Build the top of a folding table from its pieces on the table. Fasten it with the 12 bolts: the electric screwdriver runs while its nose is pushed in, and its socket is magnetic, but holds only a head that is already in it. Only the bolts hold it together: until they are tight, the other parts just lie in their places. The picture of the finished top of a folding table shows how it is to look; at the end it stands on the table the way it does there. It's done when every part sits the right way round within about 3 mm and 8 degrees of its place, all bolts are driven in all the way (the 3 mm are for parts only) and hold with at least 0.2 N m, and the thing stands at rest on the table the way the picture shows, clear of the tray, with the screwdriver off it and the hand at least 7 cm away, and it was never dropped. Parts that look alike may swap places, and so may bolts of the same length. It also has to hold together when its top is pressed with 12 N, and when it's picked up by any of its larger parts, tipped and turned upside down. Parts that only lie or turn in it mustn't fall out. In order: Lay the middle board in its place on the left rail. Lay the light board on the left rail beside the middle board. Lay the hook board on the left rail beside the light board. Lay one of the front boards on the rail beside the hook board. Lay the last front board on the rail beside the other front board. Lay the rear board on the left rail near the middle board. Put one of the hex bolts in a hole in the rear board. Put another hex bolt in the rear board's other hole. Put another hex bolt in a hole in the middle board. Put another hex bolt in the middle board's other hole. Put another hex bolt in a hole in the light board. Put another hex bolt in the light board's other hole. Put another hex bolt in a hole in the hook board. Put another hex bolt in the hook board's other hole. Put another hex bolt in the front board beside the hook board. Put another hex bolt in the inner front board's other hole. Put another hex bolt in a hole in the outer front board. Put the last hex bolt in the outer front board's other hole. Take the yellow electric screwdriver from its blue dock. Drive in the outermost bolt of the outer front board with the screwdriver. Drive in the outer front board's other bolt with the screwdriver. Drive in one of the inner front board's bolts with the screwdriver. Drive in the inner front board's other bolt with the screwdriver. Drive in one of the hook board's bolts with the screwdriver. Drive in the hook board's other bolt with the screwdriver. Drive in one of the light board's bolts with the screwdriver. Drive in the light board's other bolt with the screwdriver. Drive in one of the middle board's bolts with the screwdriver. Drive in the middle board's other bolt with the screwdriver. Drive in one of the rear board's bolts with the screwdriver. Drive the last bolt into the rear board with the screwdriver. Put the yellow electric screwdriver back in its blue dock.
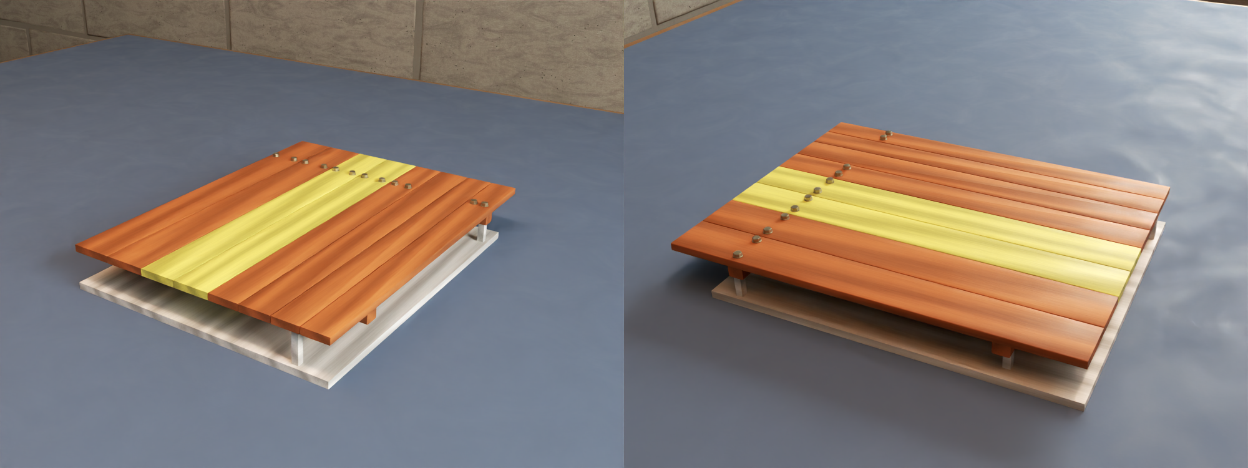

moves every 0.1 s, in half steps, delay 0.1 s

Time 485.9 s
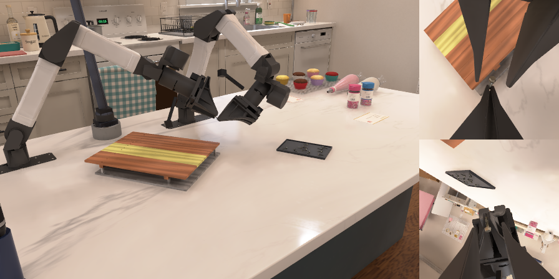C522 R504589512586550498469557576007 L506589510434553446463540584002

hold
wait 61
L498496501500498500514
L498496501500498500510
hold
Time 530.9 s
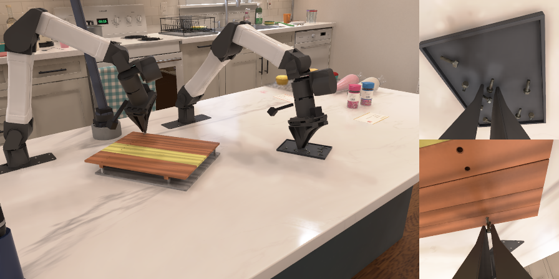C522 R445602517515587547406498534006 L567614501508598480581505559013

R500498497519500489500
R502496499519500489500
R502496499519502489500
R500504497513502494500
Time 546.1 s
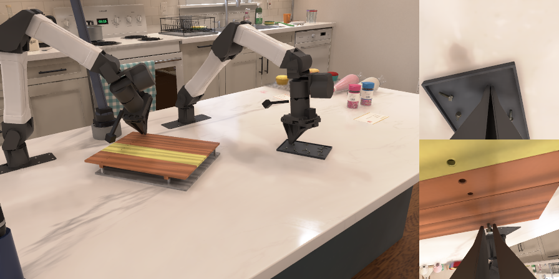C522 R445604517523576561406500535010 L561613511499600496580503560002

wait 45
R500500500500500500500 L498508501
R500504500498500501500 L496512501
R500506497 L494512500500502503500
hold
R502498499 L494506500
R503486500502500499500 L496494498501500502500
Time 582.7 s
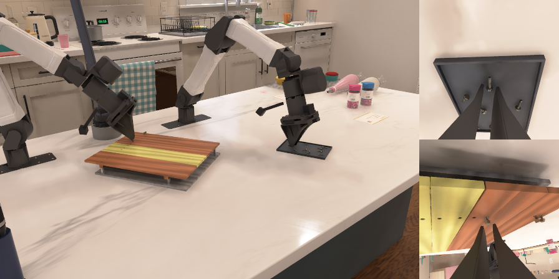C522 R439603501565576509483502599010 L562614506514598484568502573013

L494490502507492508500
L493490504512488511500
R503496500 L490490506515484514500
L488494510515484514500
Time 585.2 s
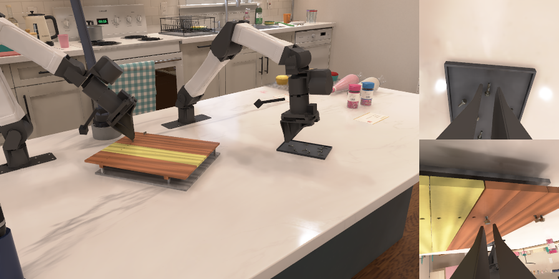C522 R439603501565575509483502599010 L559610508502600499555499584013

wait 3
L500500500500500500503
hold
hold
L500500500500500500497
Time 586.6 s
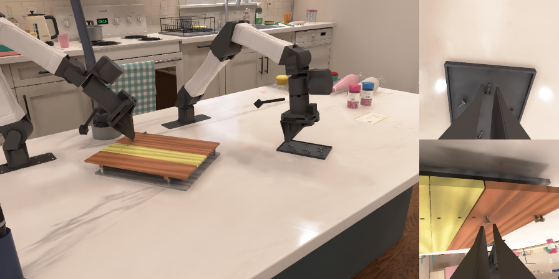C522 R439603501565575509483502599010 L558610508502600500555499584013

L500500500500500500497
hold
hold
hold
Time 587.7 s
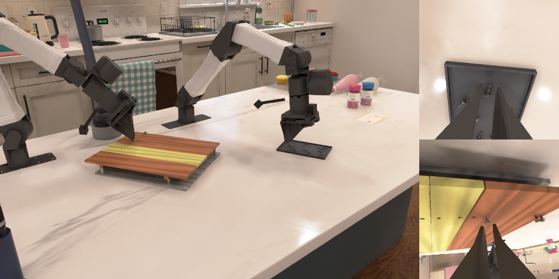C522 R439603501565575509483502599010 L559611508502600499553500585012

L504510499499496498500
L503512500
L501514504
hold
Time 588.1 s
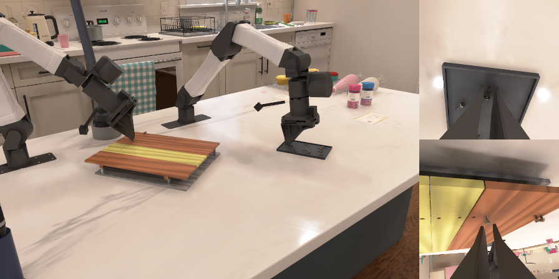C522 R439603501565575509483502599010 L559613508503600499551500586012

hold
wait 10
L500504500
L498504501500500500497
hold
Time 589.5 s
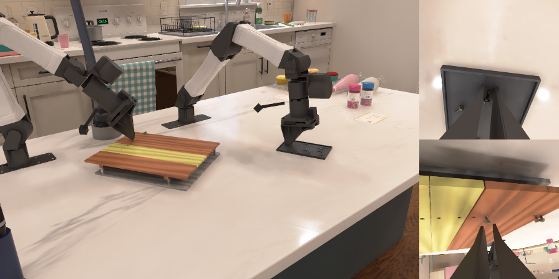C522 R439603501565575509483502599010 L558613508503600498552500586009

L501506504501500502497
hold
L498504501501500502497
hold
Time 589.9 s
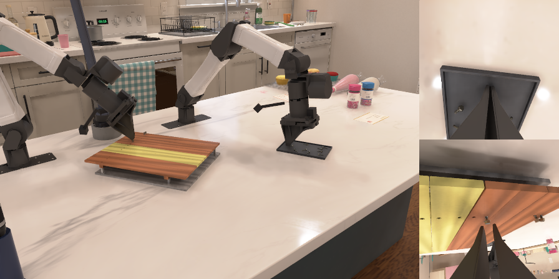C522 R439603501565575509483502599010 L558613508503600499552500585002

hold
L500504503500500500507
hold
hold
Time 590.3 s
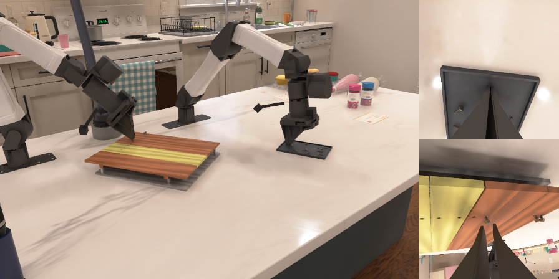C522 R439603501565575509483502599010 L559613508503600498552500586002

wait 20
R500498500500500500500 L501504502
R497504500498500501500 L503502500501498502500
R496506501497500503500 L503500497
L504500499500498500500
R497506500500500503500 L500498500
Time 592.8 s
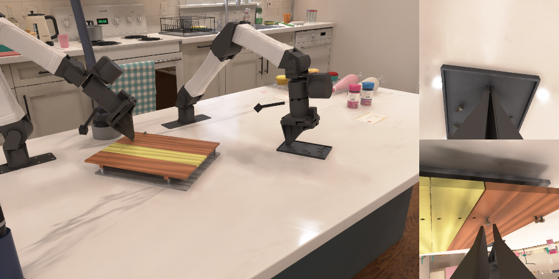C522 R439603501565576508484503599010 L559613508502600499551500586002

L496492498500502500500
R498504501 L494484500498504501500
L489472499496506501500
R498498501500500500500 L483458496492508499500
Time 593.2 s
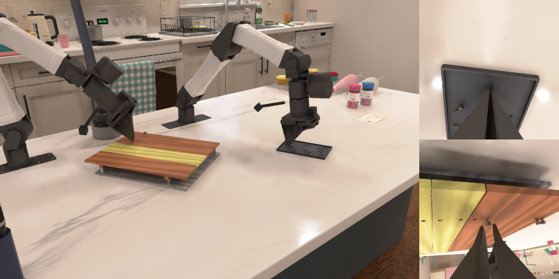C522 R439603501564576508484503599010 L558613508502600499552500585002

R502486499500500497500 L477448491486512499500
R508476501503496497500 L460442490479520500500
R521472509504486502500 L438436493470530502500
R537468516505476503500 L418434499464538504500
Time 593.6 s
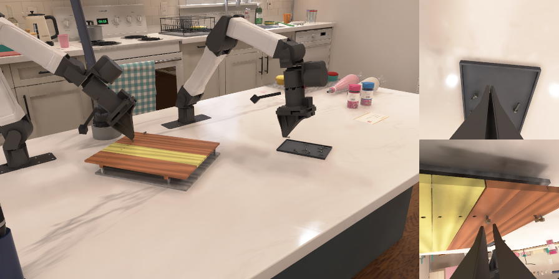C522 R439602501565576509483502598010 L554604506502599489559508580002

R558464524508462503500 L408440503461542504500
R573462530511450504540 L400446507462544501500
R586464532516442500540 L396454511459544498500
R591468530519438494540 L390460516458546497500
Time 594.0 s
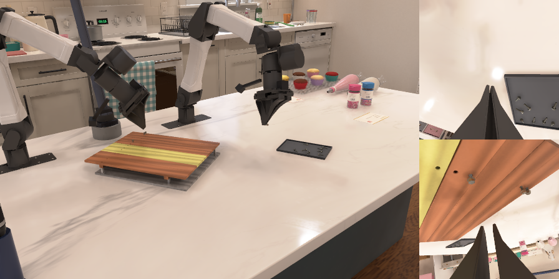C522 R450595506558576528460497592014 L538592506495593464578526557002

R595470524522438489534 L389468521458546494500
R592472518525440483500 L392478524458544494500
R588474514530442477500 L391488530457544492500
R579478509532450475500 L394498533458542491500
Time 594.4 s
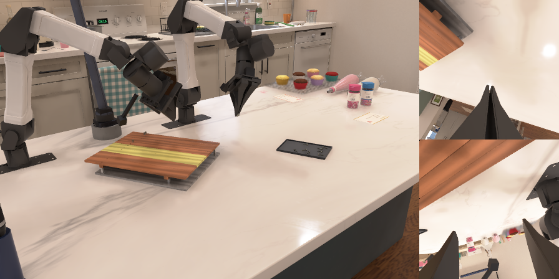C522 R470587512543563565422490561070 L514586510482577439592534517002

R573484506530460474500 L391506536456542488500
R560490509526470475500 L398512535458540488500
R543498516518478482500 L412516533464534489500
R531504521511486488500 L431516527471528491500
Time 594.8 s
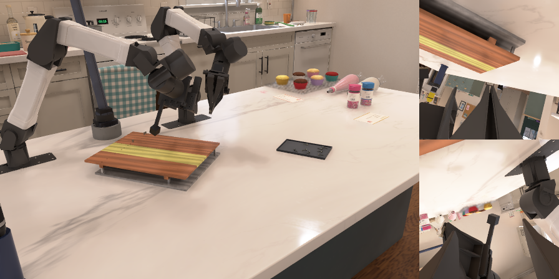C522 R482584513533545583408494539070 L496587516470561427595528485002

R519510510505496496500 L453512519479518494500
R509510508 L474508512487510498500
R505506506500500500500
L494498502499504498500
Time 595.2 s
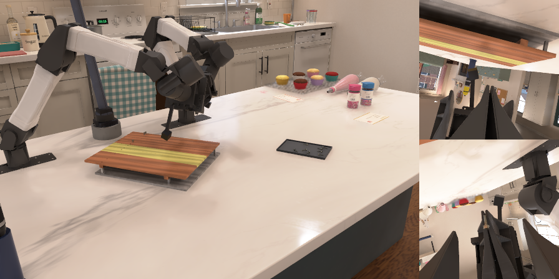C522 R486585516530539587406497534070 L487590520463551422593519468002

R501506504 L496498501
hold
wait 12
R502506506
hold
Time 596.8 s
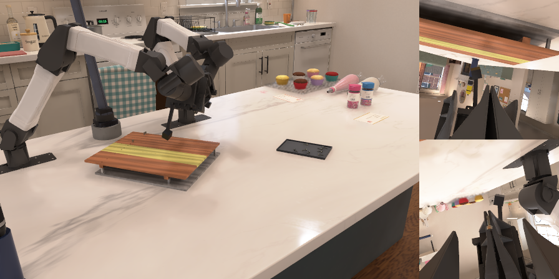C522 R486584516530539587406497534070 L486590520462551423593519467002

R505506509499500498500
R506506510
R503506510497498500500
R502506506
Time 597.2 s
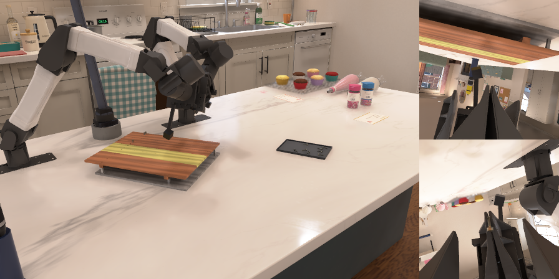C522 R487585518531539587406499534070 L486590520462551423593519467002

R503506503
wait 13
R501504502
R501500502500500500460
R501500502500500500460
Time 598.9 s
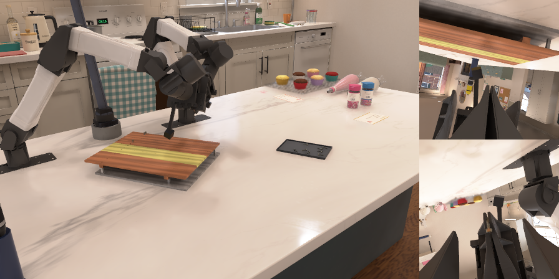C522 R487585518530540587406499533070 L486590520462551423593519467002

R501500504500498500460
R500500503500500500463
hold
hold
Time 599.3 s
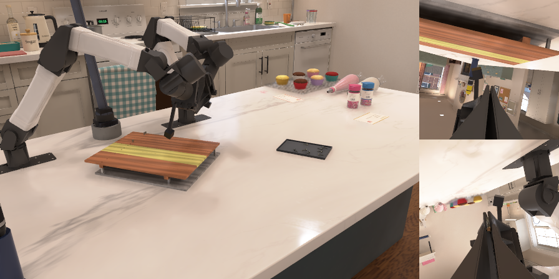C522 R487584518530540587406499533006 L486590520462551423593519467002

hold
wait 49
L499498498500500500514
L499498498500500500510
L500498500
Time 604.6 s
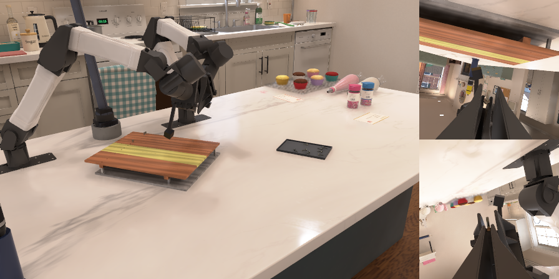C522 R487585518530540587406499533006 L486590520462551423592519467012

hold
R500498500
R498494491 L503492503
R490490485497502500500 L509488508500498500500
R475494480490506503500 L524486506503496500500
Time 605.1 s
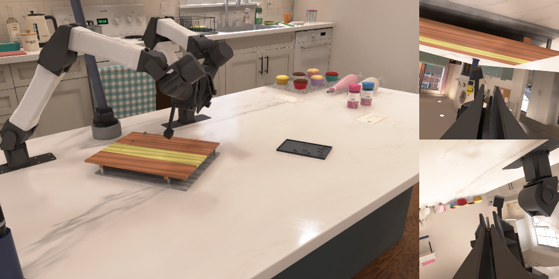C522 R487584517530540587406498533006 L486589521462551423593519467012

R454500477481510511500 L538486501510492502500
R428510478470512518500 L556480489515490503500
R413518475464514520500 L571480478520486501504
R400526475461516523500 L585484467523482499500
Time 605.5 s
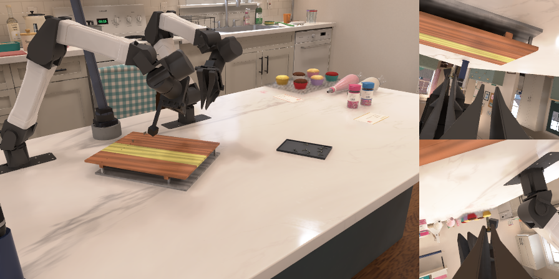C522 R474587512532558575409496541006 L497585519467558425594523477016

R394528475461514523500 L592492460523480499497
R392524469460514521500 L600502456526480499500
R389524466460514521500 L603510457526480499500
R395524464463512519500 L602518459526480499500
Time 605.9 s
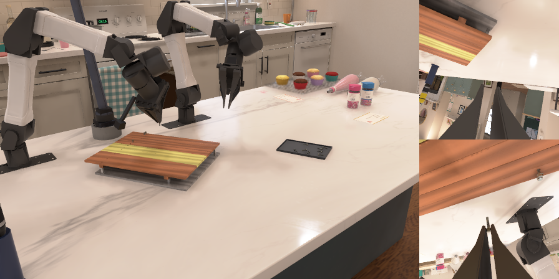C522 R454592506529579553414496551006 L515585511477570432596525493013

R403528464466510516500 L602526462526478499500
R426526469474508512500 L603534464524478498500
R448524479481504508500 L599542468524478498500
R468522488490502506500 L599550471526478496500
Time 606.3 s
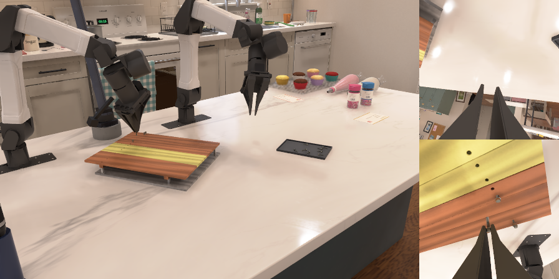C522 R441597501525589537417500556006 L532589505485579441597525509013

R482518494 L593554476524478498500
R493510498 L590560478523478496500
L587564481523480496500
L575562483520482496500
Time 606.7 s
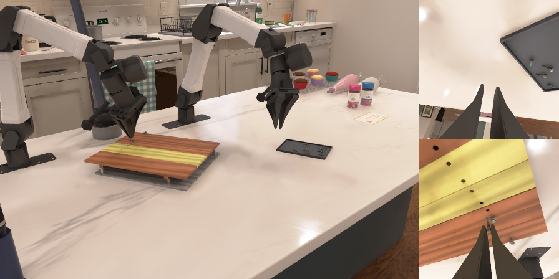C522 R438600499523591535417499556006 L550599500495588453594520526013

L563556488516484497500
L543542495511488498500
L529528496506492498500
L516516500
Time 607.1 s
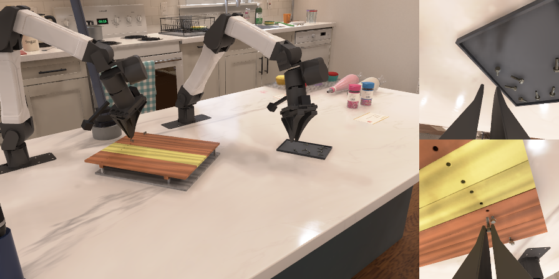C522 R438600499523591535417499556006 L560608498500593462592515536013

hold
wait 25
L506508500
R502496499502500496500 L506510498500502500500
R502498499503500495500 L506514498
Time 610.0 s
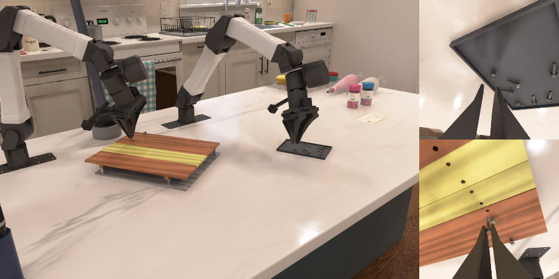C522 R438600499523591535417499556006 L561609498500593462592515537013

R500502500505500496500 L503522500500504500500
R497506497505502496500 L503526503501504502500
R497508497 L503528503
R497508497503500497500 L501524502
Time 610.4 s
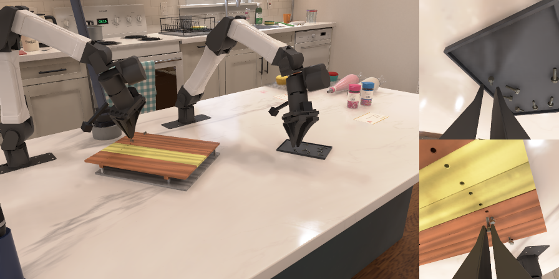C522 R438601499525590537418500557006 L561612497499593463593515535013

R499508498503500500500 L500518500
R499508498501500502500 L498514501
hold
L498514501500502503500
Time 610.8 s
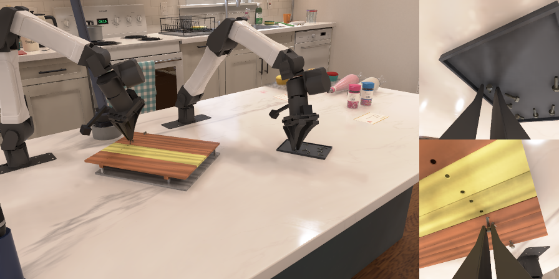C522 R437602499525589538418499557006 L562614498499593463593515534013

R504504502
R504502505500500500500
R501500502499500498500
R497498500
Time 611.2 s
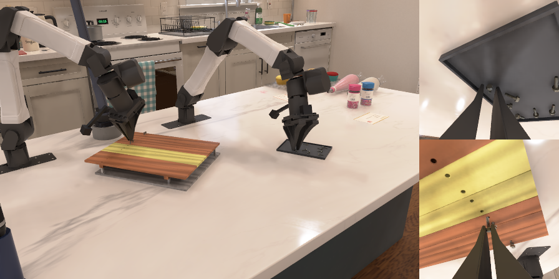C522 R437602499525589538418499557006 L561614498499593462593515534013

R493498498500500500500
R495500497
R499502498501498502500
R502504499
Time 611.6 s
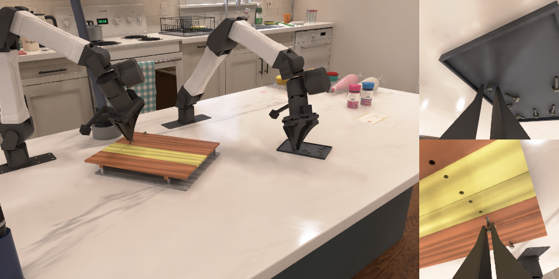C522 R437602499525589538418499557006 L561614498499593462593515534013

R503504500
R503504503502500499500
R503502500508502493500
R500500497514502488500
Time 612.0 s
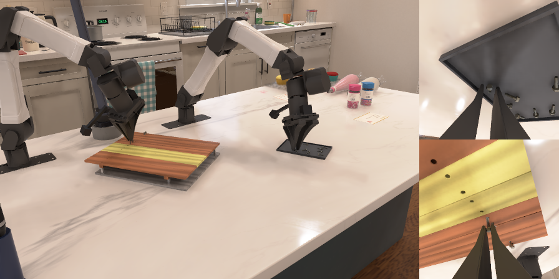C522 R437602499525589539417499556006 L562614498499593462593515534013

R502498499517502486500
R502496499517502483500
R502498499517500483500
R500500500514500485500
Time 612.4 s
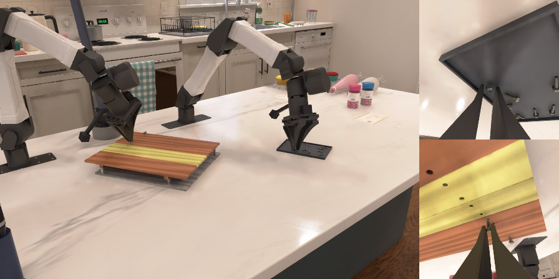C522 R437603499532582547418500558006 L561614498499593462593515534013

R500506500508500493500
R500508500503500500500
R500506500
hold
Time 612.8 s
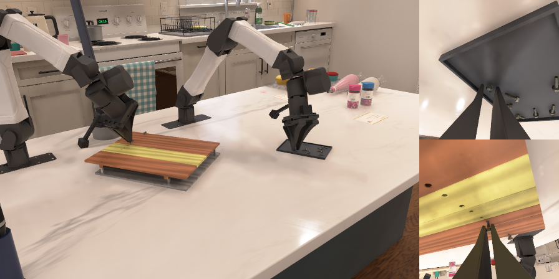C522 R437603499536578551418500558006 L561614498499593462593515534013

hold
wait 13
R500500500 L498512501501500502500
R501498502502500499515 L498508501501500502497
R501498502502500499504 L501506504
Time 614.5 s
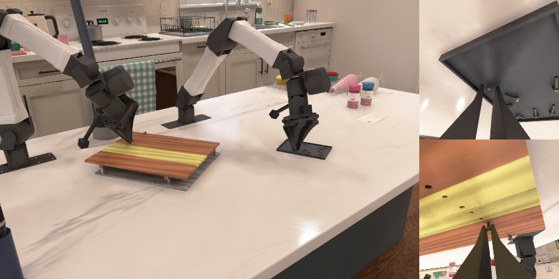C522 R437604499536578551418500557006 L561614497499593462593515534013

L500508503501500502497
hold
hold
hold
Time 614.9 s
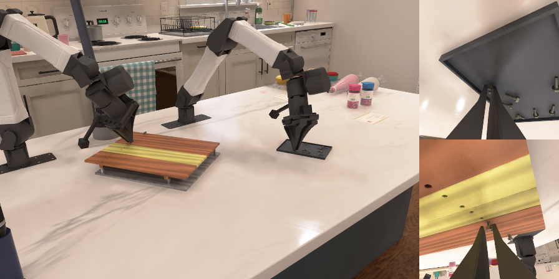C522 R437604499536578552418500558010 L561614497499593463593515534006

hold
hold
hold
hold
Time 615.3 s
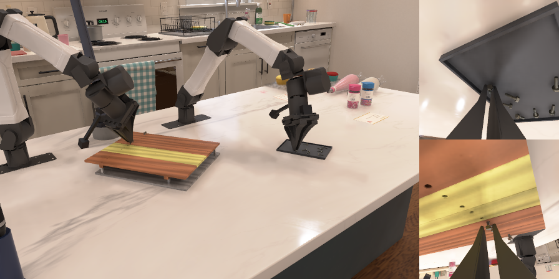C522 R437604499536578552418500558010 L561614498499593463593515534006

hold
hold
L501504502
L500496500500500500500
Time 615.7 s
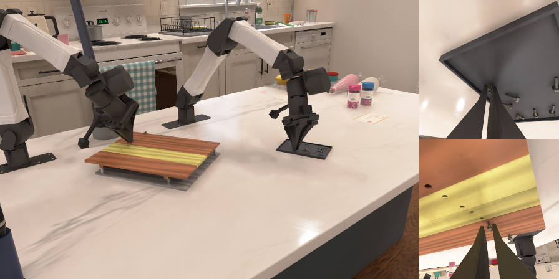C522 R437604499536578552418500558010 L561614498499593463593515534006

L499486498499500498500
L501482510
L497476518
L492476531499498498500
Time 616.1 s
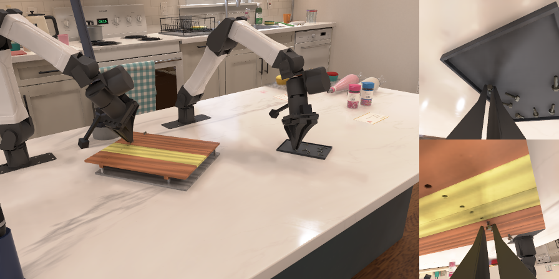C522 R437604499536578552418500558010 L561613498499593462593515534006

L489482539497496497500
L489496539
L489508530498498501500
L491518521
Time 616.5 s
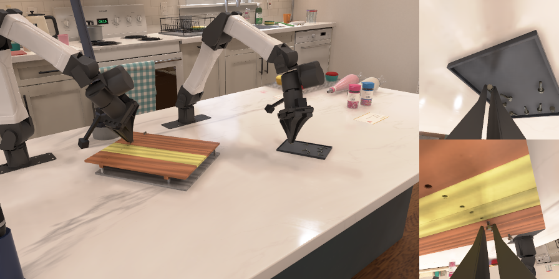C522 R437604499536578552418500558010 L559611505501592462592514536006

L494520511501500502500
L497516505501500502500
L503508503
L498508501
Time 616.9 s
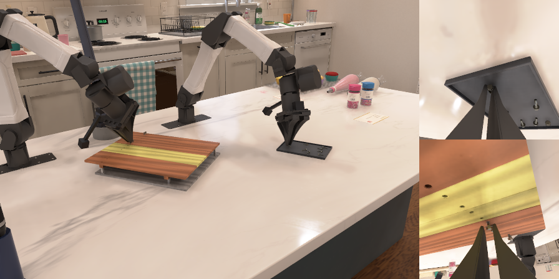C522 R437604499536578552418500558010 L558614507500593462592515537006

hold
hold
L497510503
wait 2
L498504501
L500498500500500500507
L503496500
